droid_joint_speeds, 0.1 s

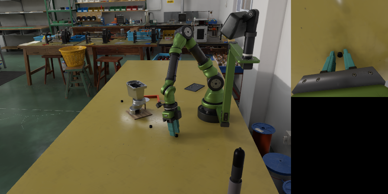R joints 2 31 49 128 -34 42 -97, 208 232 24, -15 9 -98, -50 -86 0, 28. Camera 173 1244 648, 16 -91 -39, -99 -16 -4

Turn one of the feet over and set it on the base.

[-0.07, 0.06, -0.08, 0.01, -0.05, -0.09, 0.07, 0.70]
